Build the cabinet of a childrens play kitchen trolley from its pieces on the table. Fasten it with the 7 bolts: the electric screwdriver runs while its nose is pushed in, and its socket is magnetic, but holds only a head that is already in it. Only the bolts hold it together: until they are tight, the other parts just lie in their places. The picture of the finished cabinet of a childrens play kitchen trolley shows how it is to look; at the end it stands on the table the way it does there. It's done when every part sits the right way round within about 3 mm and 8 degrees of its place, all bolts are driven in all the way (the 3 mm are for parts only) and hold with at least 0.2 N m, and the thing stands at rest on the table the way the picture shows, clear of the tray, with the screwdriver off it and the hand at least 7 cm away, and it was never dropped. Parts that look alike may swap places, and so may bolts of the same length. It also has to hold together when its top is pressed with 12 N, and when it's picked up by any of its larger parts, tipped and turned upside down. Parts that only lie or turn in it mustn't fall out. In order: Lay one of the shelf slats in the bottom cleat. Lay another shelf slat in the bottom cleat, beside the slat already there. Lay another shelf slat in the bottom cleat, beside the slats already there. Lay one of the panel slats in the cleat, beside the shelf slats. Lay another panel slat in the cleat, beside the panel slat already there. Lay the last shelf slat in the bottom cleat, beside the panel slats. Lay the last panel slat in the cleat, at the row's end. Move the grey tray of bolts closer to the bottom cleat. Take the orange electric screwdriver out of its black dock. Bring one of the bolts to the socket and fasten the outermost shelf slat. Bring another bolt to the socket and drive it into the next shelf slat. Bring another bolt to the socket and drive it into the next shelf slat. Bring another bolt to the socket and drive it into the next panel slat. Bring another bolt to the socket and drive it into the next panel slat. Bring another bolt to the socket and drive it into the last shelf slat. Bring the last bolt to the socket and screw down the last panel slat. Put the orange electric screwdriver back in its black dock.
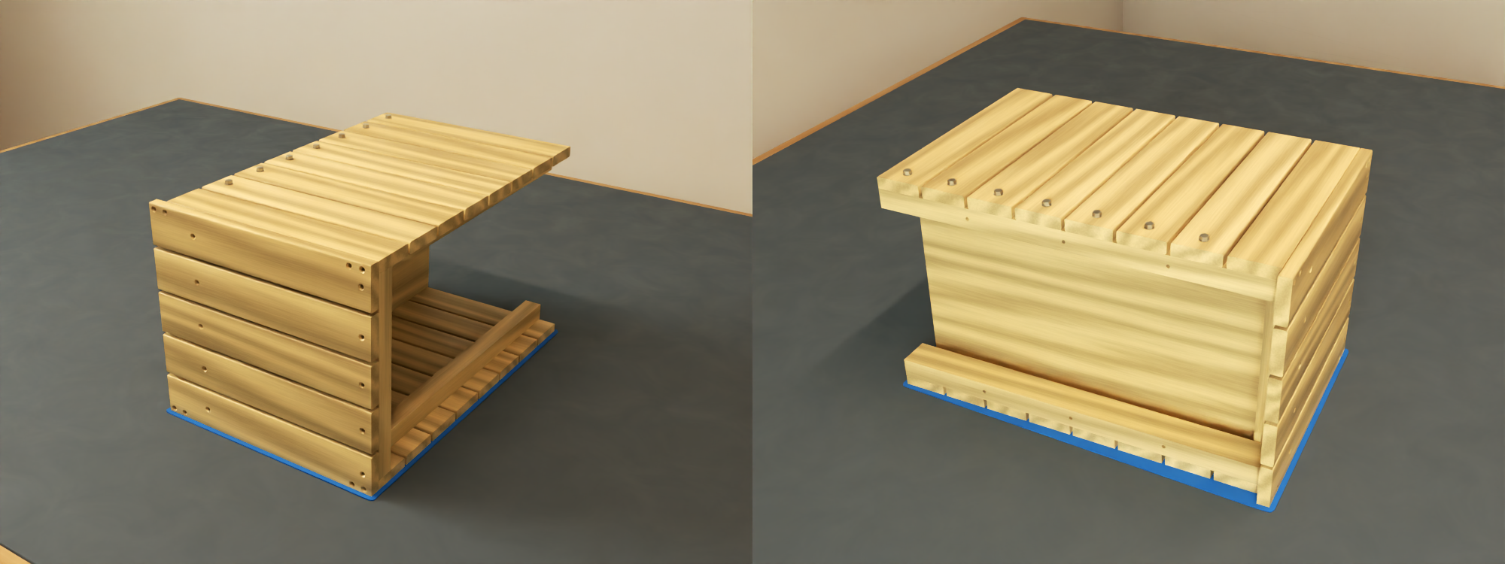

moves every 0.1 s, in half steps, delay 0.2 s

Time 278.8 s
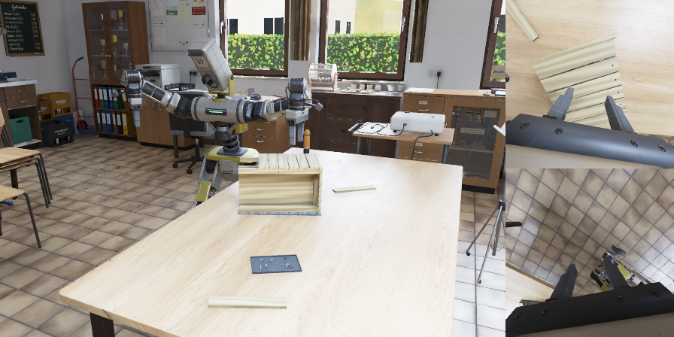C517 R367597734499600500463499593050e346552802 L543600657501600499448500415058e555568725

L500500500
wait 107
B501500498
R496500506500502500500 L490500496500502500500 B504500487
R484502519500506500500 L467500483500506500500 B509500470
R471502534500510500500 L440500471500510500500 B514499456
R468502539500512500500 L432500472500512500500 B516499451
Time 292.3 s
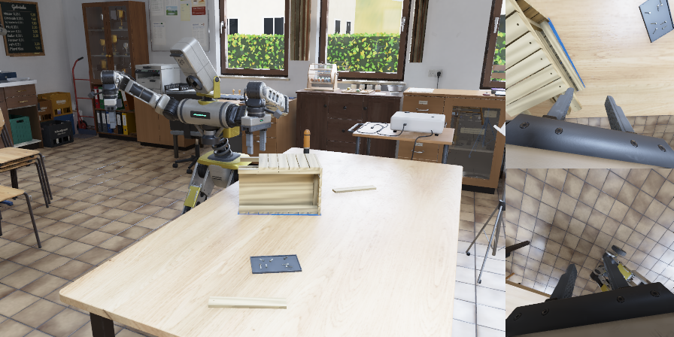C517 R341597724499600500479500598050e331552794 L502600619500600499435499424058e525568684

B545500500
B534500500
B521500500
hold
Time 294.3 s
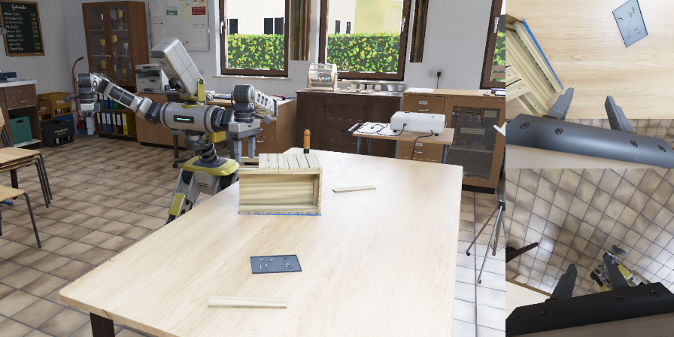C517 R330598693500600500473500596050e317552763 L498600598501600499440499420058e517568664

R526500470500490500500 L551498529500490500500 B490499569
R518502482500494500500 L531498522500494500500 B490499568
B491500564
R495500504498502501500 L493500494 B492500555
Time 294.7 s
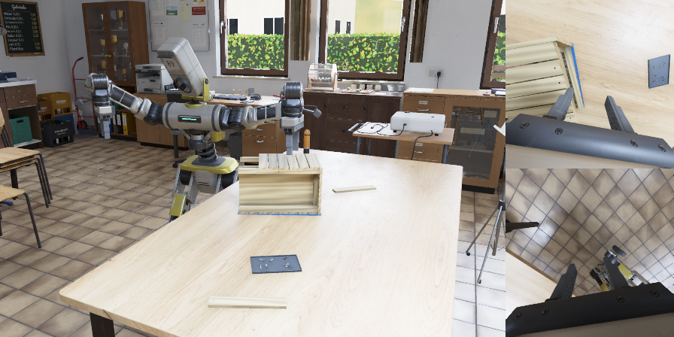C517 R354597671500600501448499585050e325551736 L541600625501600499463499407058e543572692

R479500513498504501500 L476498478500504500500 B494500542
R465500521500508500500 L459500463500510500500 B497499527
R455500527500512500500 L447500450500512500500 B499499512
R453502528500512500500 L445500445502512499500
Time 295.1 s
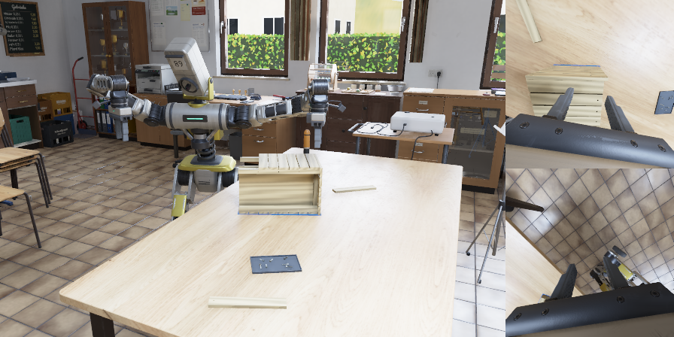C517 R371597662499600500435499576050e332551722 L563600647501600499479499402058e554572714

R461500525500510500500 L453500454502512499500
R476498516500508500500 L471500471
R492500508 L488500487498502501500
R499500503
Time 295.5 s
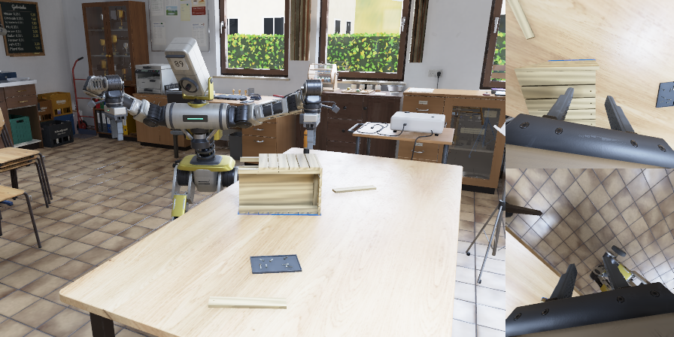C517 R364597667499600500440500580050e326553727 L554600639501600500472500404058e548569707

L500500500
R498500501
L498500501
hold
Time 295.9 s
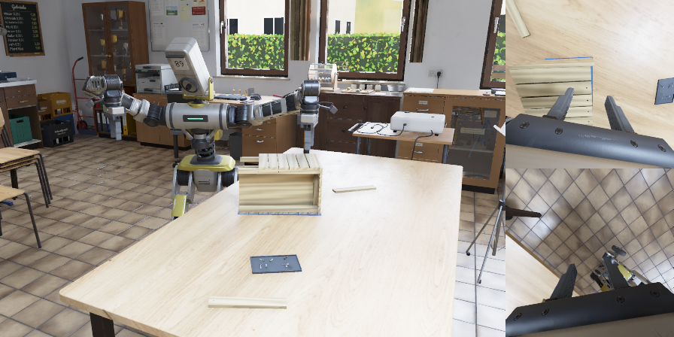C517 R363597668499600500441499581050e325553728 L553600638501600499472499404058e547568706

L500500500
hold
hold
hold
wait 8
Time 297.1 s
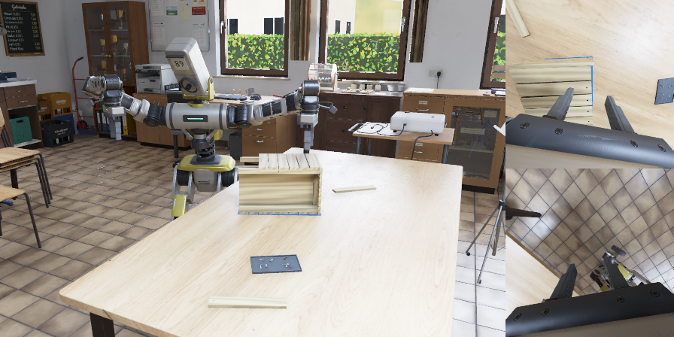C517 R363597668499600500441499581050e325553728 L553600638501600499472499404058e547568706

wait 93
R496500500 L498498501
R485500500500496500500 L494494500
R470502500500490500500 L483490505
R447502498500480500500 L459490510
R428502497500474500504 L435490516
R412502497500468500500 L414494522
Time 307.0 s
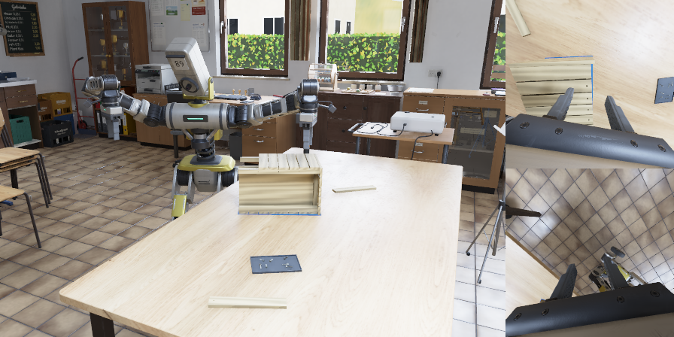C517 R360598668499600500438499579050e324554729 L551599638501600499472499404058e547568707

R403504496500464500500 L402500525
R399506496500464500500 L398502525
R399506496500464500504e485516517 L398500525
R397506497501464502500 L396498526
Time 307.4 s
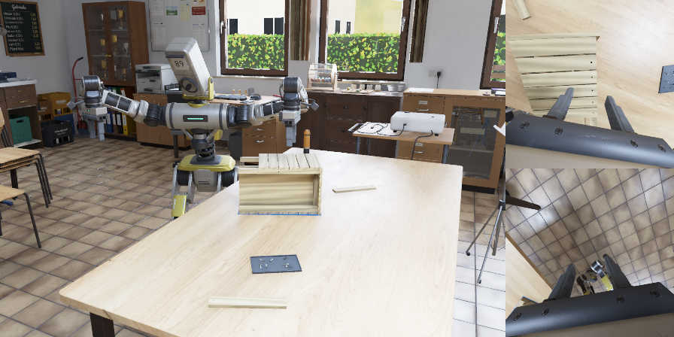C517 R342598667499600500422500563054e318560733 L534598643501600498472499404058e549568709

R397502497499464503500 L396498526e481482486
R397502497498464501500 L395498524
R402504497500464500500 L398498525
R410504498501468502500 L407500525502500504500
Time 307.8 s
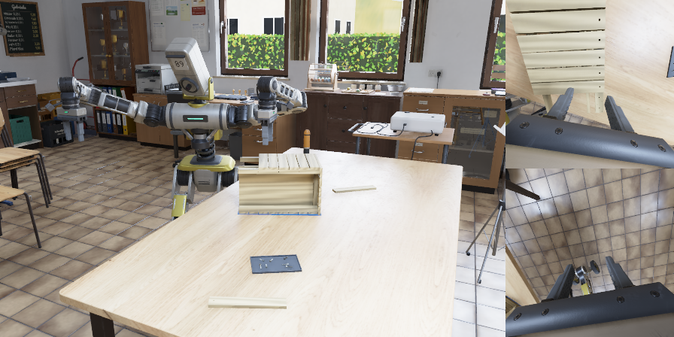C517 R319599666500600499408500540058e316564736 L512598648501600499472499404058e547566707

R428502497499472503500 L423502523
R449500497498480501500 L443502515
R469500498501488502500 L464500508
R486500497 L486500503
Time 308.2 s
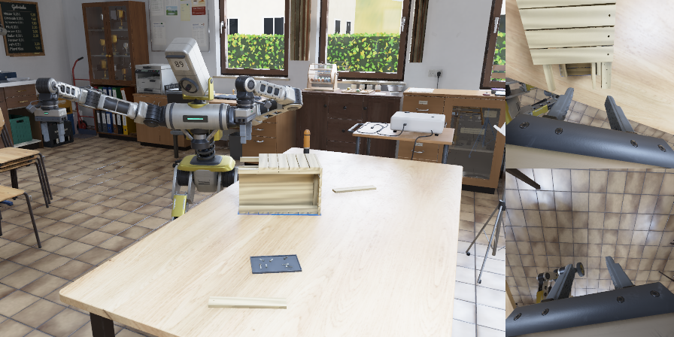C517 R300600666500600499401500517058e316566734 L492598654500600499472499404058e541563703

hold
hold
hold
hold
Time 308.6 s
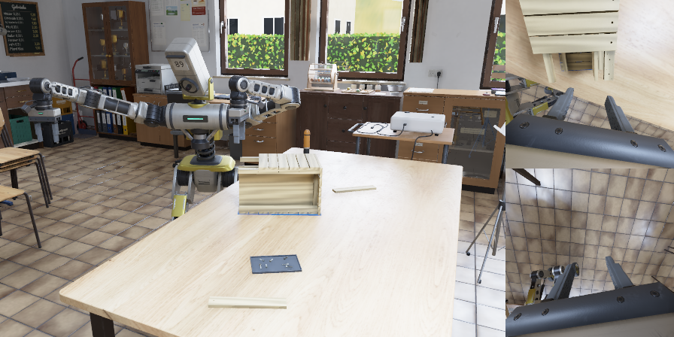C517 R296600665499600500401500512058e317565732 L487598655500600499472499404058e540562701

R503500497 L503500501 B499500505
R509500490499498498500 L510500503500498500500 B497500513
R521500476500494500500 L521500509500496500500 B495500522
R528500467500492500500 L528500515500492500500 B494500531
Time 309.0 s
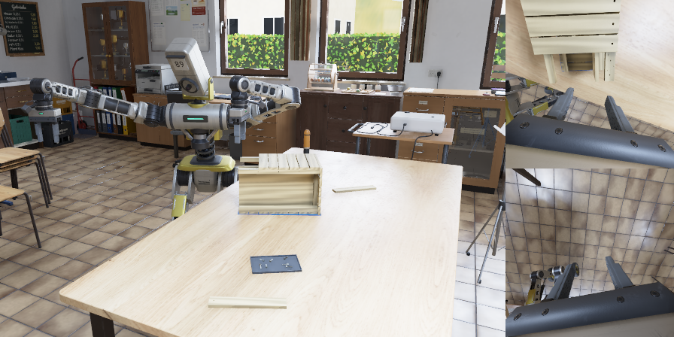C517 R297600664500600499401500511058e317565731 L489598656500600499473499404058e540562702

R532498463498492501500 L531500518500492500500 B492500540
R533500465498492501500 L531500518500492500500 B490499549
R535498468500492500500 L529500518500492500500e519502525 B489499556
R534500471500492500500 L525500520500492500500 B488499562
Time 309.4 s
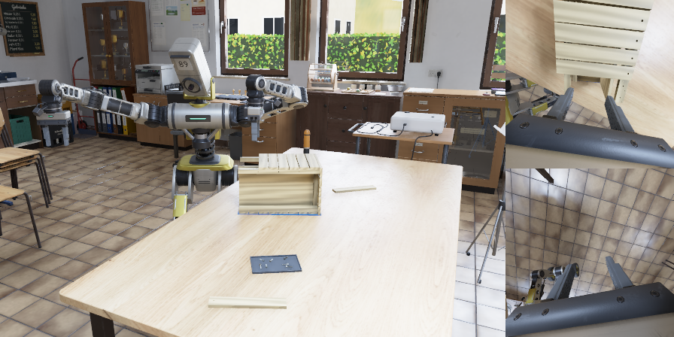C517 R315600647500600499400500495058e324565718 L506598668500600499488499401058e549564718

R532500474500494500500 L522500517500494500500 B486499568
R529500482500494500500 L520500518500496500500 B485499573
R527498487 L516498517500496500500 B485499577
R523500488498496501500 L512500514502496499500 B484499579
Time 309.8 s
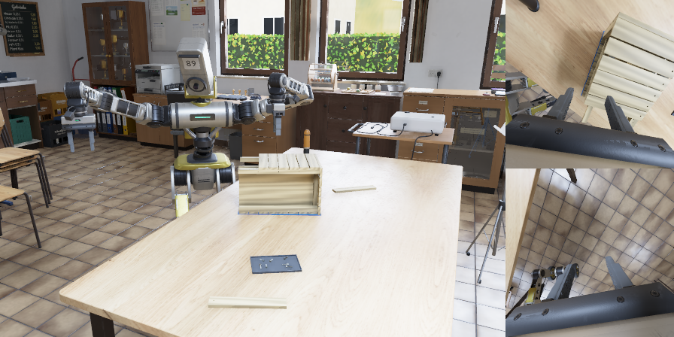C517 R349600626500600500404500471058e342564699 L528598693500600499513499401058e559565750

R518500491 L509500511502496499500 B484499581
R511500495500498500500 L504500509 B484499582
R508500499 B484499581
R502500499 B484499579
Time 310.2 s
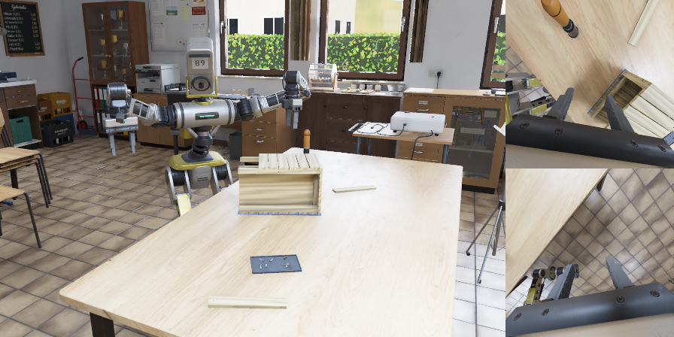C517 R390600615500600499416500446058e365563683 L545598728500600500539500408058e561566790

R494500500 L499498498 B484499577
R489500500 L498498494 B485499573
R483500501500502500500 L495500489500502500500 B486499568
R476500499500504500500 L495500483500504500500 B488499563
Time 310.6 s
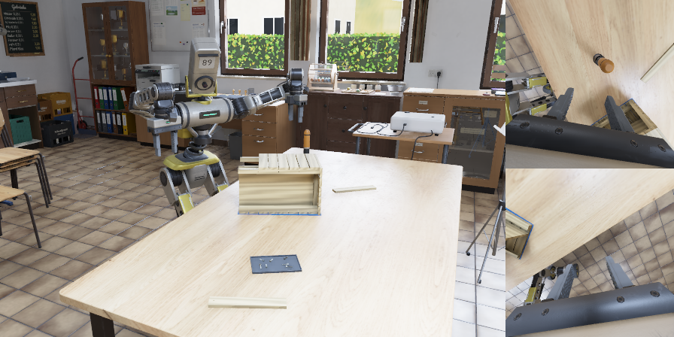C517 R428600616500600500431500428058e389563676 L552598762500600500559500420058e552567826

R471500497499506498500 L495500478500506500500 B489499557
R468500496499506498500 L496500476500506500500 B490500549
R464500496500506500500 L498500473500506500500 B492500541
R458500493500506500500 L499500470500506500500 B494500533
